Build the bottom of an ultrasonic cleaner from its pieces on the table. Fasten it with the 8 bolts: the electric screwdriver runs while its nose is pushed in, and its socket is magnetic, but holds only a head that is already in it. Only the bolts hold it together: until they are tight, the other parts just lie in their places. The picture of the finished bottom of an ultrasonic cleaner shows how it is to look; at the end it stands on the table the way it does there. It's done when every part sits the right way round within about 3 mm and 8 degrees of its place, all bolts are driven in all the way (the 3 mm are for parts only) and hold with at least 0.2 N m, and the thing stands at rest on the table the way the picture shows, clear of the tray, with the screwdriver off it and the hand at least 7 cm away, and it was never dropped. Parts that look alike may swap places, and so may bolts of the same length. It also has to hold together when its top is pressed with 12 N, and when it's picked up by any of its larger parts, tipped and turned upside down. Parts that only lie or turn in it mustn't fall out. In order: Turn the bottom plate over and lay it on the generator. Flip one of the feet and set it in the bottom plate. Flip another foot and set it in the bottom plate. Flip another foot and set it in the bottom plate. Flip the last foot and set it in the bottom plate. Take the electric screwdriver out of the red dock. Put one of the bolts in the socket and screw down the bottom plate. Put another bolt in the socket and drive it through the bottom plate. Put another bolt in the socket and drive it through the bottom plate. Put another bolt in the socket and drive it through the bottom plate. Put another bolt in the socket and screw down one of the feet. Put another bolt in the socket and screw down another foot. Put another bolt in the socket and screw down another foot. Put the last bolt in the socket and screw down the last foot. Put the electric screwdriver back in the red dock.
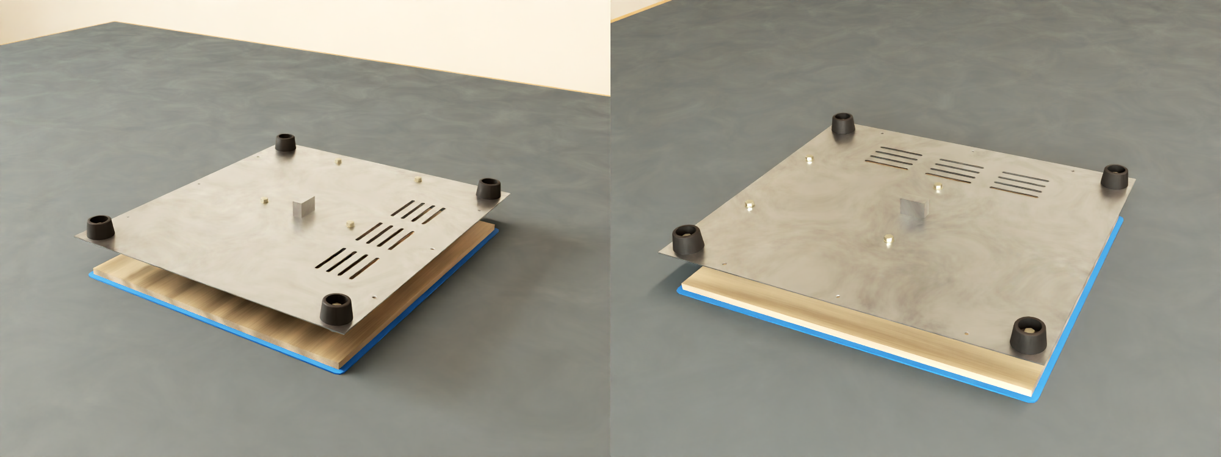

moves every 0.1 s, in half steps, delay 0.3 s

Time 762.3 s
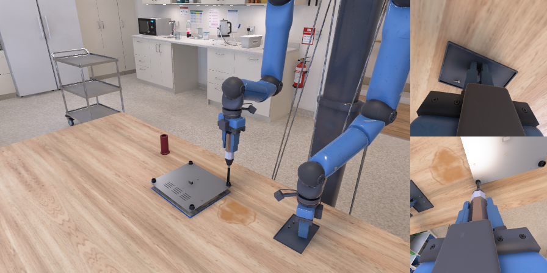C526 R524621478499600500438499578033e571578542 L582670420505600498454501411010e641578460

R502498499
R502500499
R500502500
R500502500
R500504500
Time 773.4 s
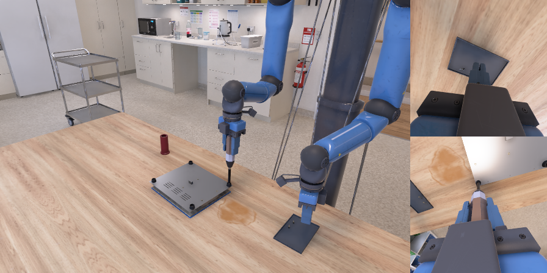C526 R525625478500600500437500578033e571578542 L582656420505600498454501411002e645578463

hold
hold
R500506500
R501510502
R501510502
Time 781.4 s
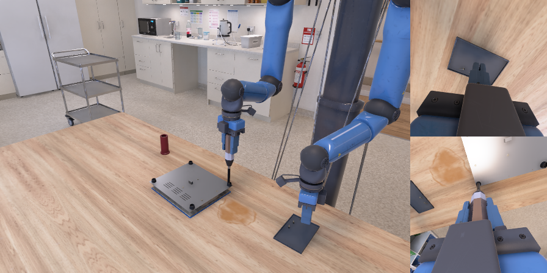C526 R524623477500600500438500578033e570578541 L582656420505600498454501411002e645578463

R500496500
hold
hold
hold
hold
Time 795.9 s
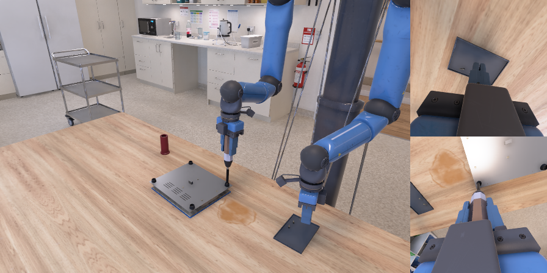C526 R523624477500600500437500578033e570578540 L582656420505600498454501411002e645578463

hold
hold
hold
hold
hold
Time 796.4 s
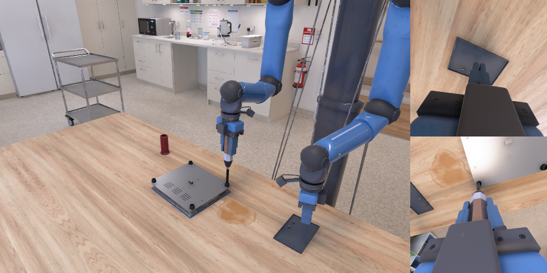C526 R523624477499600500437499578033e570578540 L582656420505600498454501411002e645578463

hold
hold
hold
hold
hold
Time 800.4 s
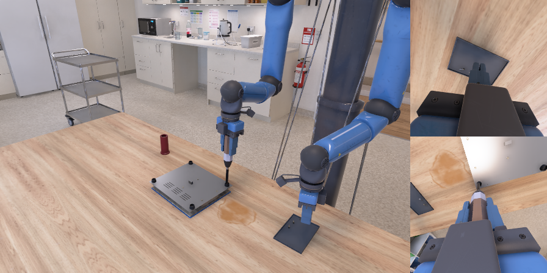C526 R523624477499600500437499578033e570578541 L582656420505600498454501411002e645578463

hold
hold
hold
hold
hold
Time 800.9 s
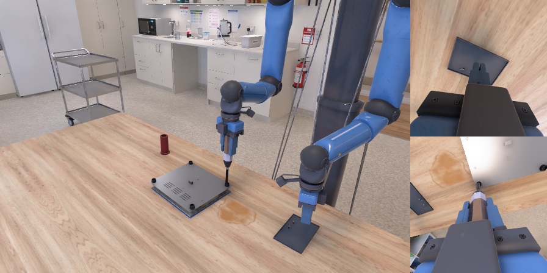C526 R523624477499600500437499578033e570578541 L582656420505600498454501411002e645578463

hold
R501502502
R501500502
R501498502
R500496500
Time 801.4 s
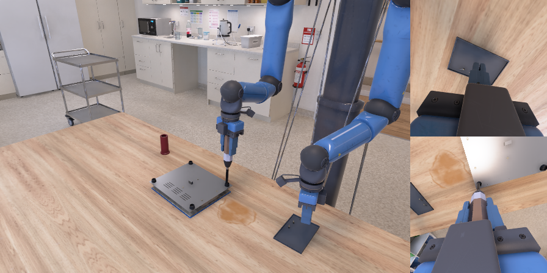C526 R523624477499600500437499578033e570578540 L582656420505600498454501411002e645578463

R500494500
R502490499
R502486499
R502486499
R500486500
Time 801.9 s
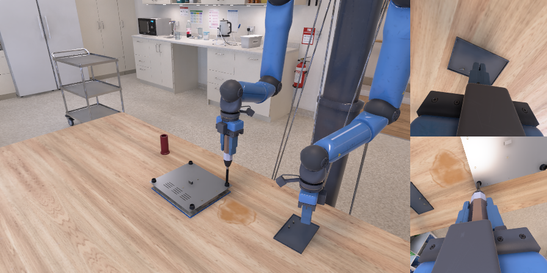C526 R523623477500600500437500578033e570578540 L582656420505600498454501411002e645578463

R500484500500502500500
R497484500
R495484497
R493486495
R493488495
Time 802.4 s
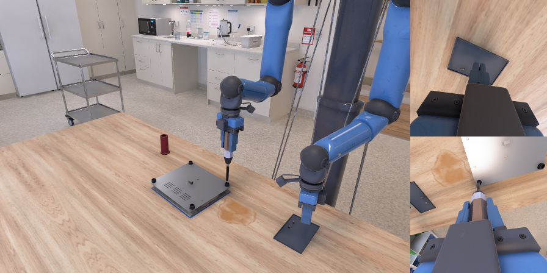C526 R522620476500600500438500578033e569578539 L582656420505600498454501411002e645578463

R497492497
R499494498
hold
hold
hold
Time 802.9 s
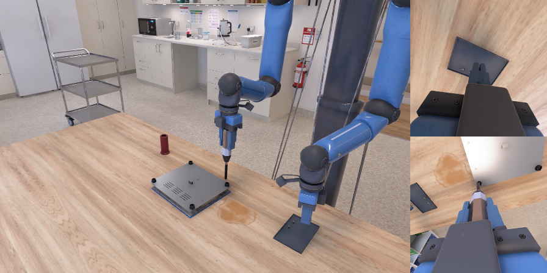C526 R521618475500600500438500578033e568578538 L582656420505600498454501411002e645578463

hold
hold
hold
hold
hold
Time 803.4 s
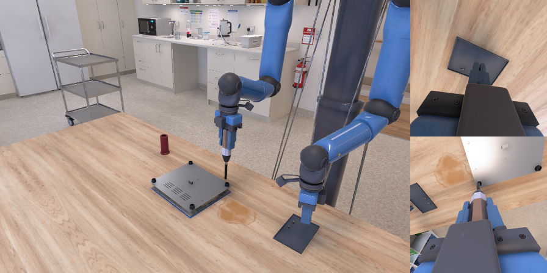C526 R521617475500600500438500578033e568578538 L582656420505600498454501411002e645578463

hold
hold
hold
hold
hold
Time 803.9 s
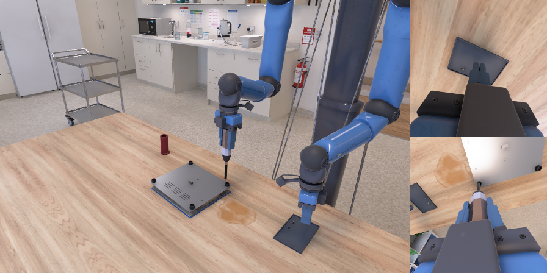C526 R521617475500600500438500578033e568578538 L582656420505600498454501411002e645578463

hold
hold
hold
hold
hold
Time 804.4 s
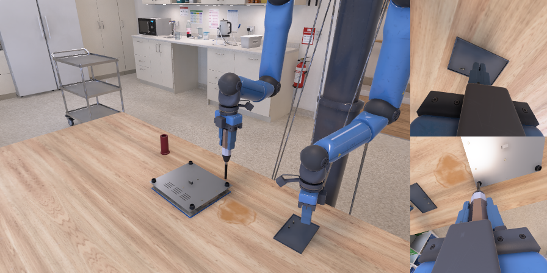C526 R521617475500600500438500578033e568578538 L582656420505600498454501411002e645578463

hold
hold
hold
hold
hold
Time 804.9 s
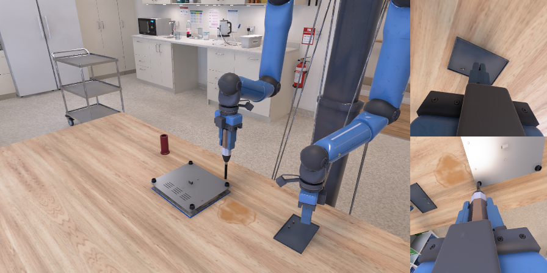C526 R521617475500600500438500578033e568578538 L582656420505600498454501411002e645578463

hold
hold
hold
hold
hold
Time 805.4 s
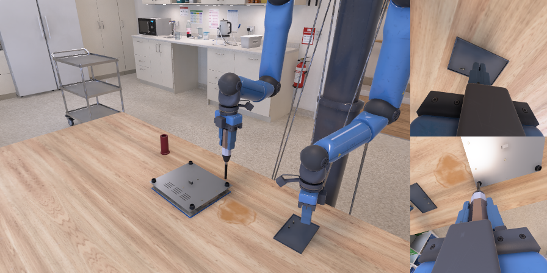C526 R521617475500600500438500578033e568578538 L582656420505600498454501411002e645578463

hold
hold
hold
hold
hold
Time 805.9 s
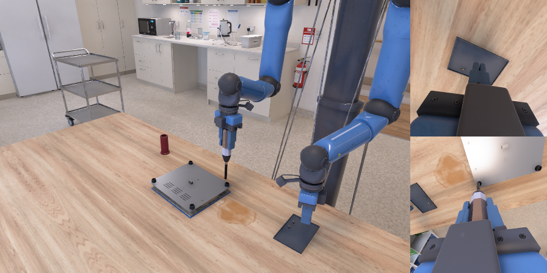C526 R521617475500600500438500578033e568578538 L582656420505600498454501411002e645578463

hold
hold
hold
hold
hold
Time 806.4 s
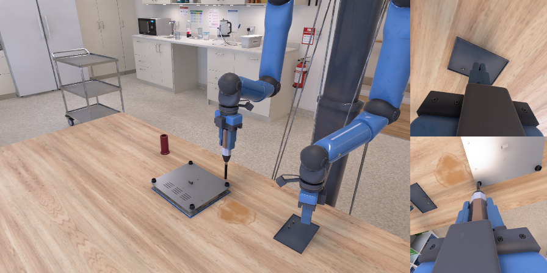C526 R521617475500600500438500578033e568578538 L582656420505600498454501411002e645578463

hold
hold
hold
hold
hold
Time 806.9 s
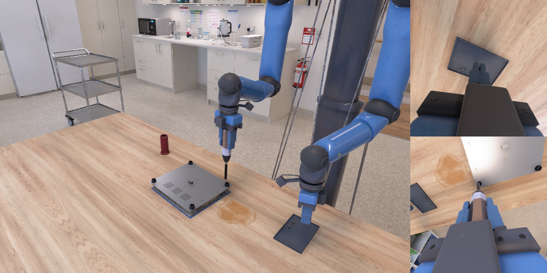C526 R521617475500600500438500578033e568578538 L582656420505600498454501411002e645578463

hold
hold
hold
hold
hold
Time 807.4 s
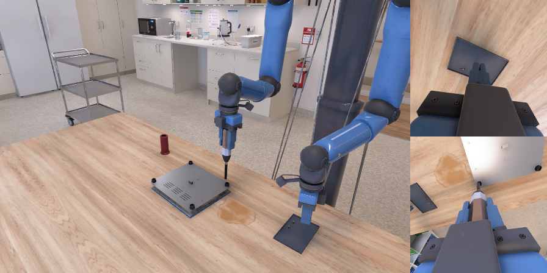C526 R521617475500600500438500578033e568578538 L582656420505600498454501411002e645578463

hold
hold
hold
hold
hold
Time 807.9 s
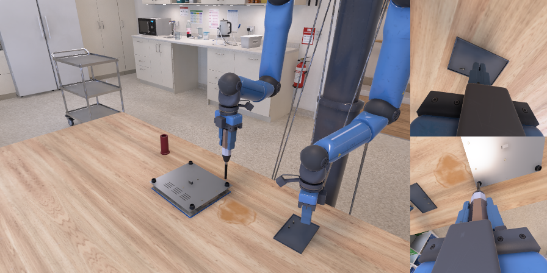C526 R521617475500600500438500578033e568578538 L582656420505600498454501411002e645578463

hold
hold
hold
hold
hold
hold
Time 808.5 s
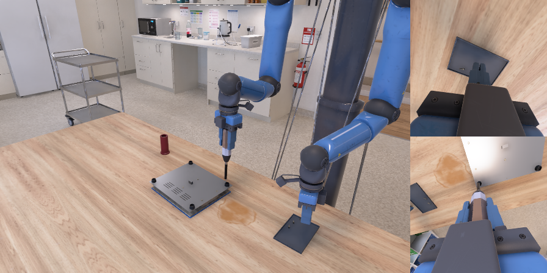C526 R521617475500600500438500578033e568578538 L582656420505600498454501411002e645578463

hold
hold
hold
hold
hold
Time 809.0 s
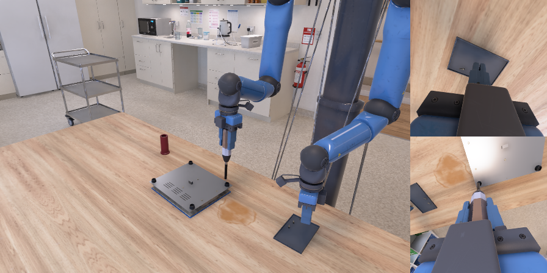C526 R521617475500600500438500578033e568578538 L582656420505600498454501411002e645578463

hold
hold
hold
hold
hold
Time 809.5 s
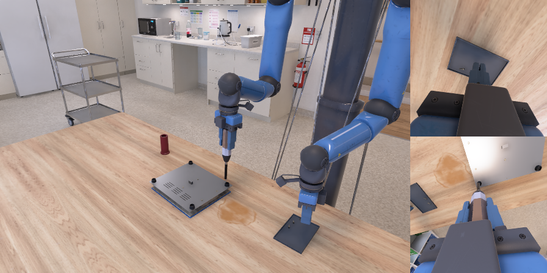C526 R521617475500600500438500578033e568578538 L582656420505600498454501411002e645578463

hold
hold
hold
hold
hold
hold
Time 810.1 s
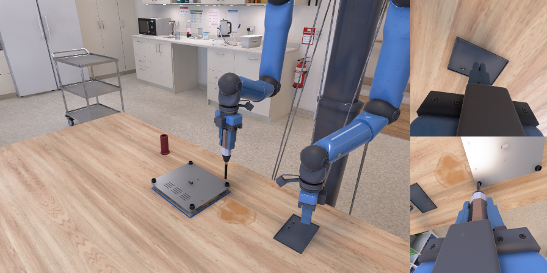C526 R521617475500600500438500578033e568578538 L582656420505600498454501411002e645578463

hold
hold
hold
hold
hold
hold
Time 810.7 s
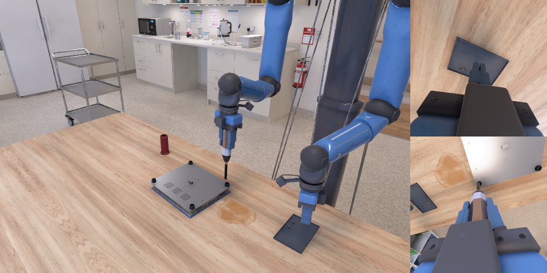C526 R521617475500600500438500578033e568578538 L582656420505600498454501411002e645578463

hold
hold
hold
hold
hold
hold
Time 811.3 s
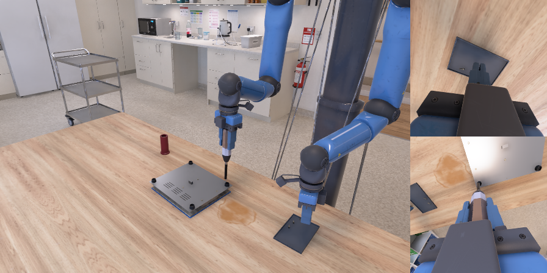C526 R521617475500600500438500578033e568578538 L582656420505600498454501411002e645578463

hold
hold
hold
hold
hold
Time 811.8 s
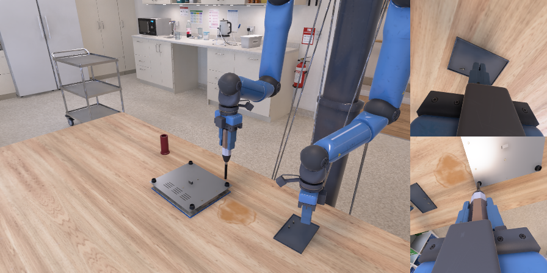C526 R521617475500600500438500578033e568578538 L582656420505600498454501411002e645578463

hold
hold
hold
hold
hold
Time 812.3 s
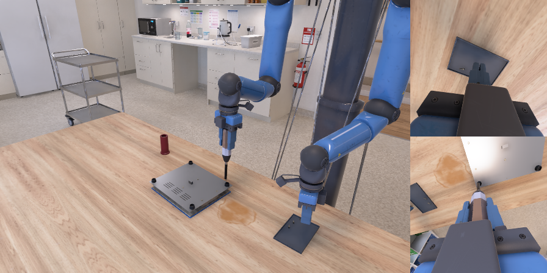C526 R521617475500600500438500578033e568578538 L582656420505600498454501411002e645578463

hold
hold
hold
hold
hold
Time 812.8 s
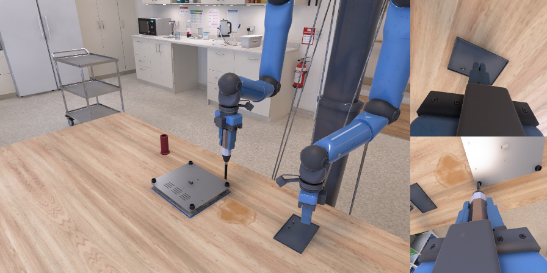C526 R521617475500600500438500578033e568578538 L582656420505600498454501411002e645578463

hold
hold
hold
hold
hold
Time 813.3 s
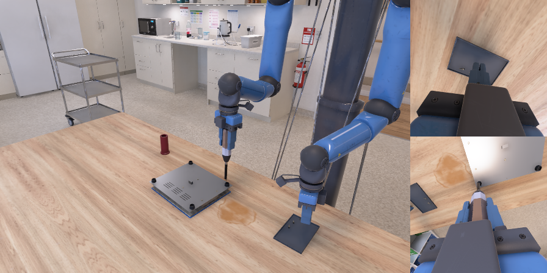C526 R521617475500600500438500578033e568578538 L582656420505600498454501411002e645578463

hold
hold
hold
hold
hold
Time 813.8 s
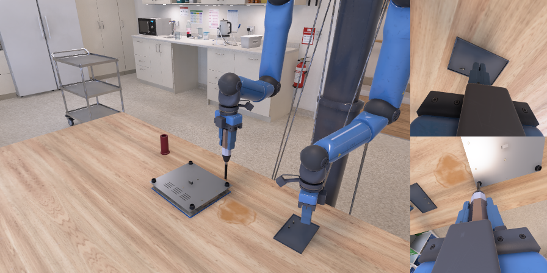C526 R521617475500600500438500578033e568578538 L582656420505600498454501411002e645578463

L497500503500506503500
L491500505500512503500
L482500512499524506500
L471500518499536511500
L461500524497550515500
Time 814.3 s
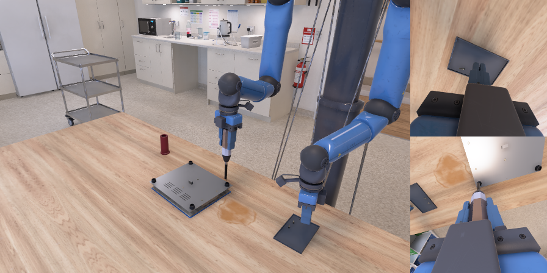C526 R521617475500600500438500578033e568578538 L582657420504600498453500412002e645578463

L453498528494560518500
L453498531491564520500
L454500532488566520500
L452500536487568519500
L451498538484568518500
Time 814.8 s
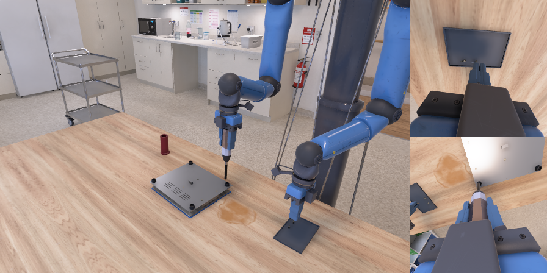C526 R521617475500600500438500578033e568578538 L571657426490599495419489442002e647578463

L448496535480566519500
L448494532477564519500
L451494532476562517500
L455494534474560516500
L453496534471558516500
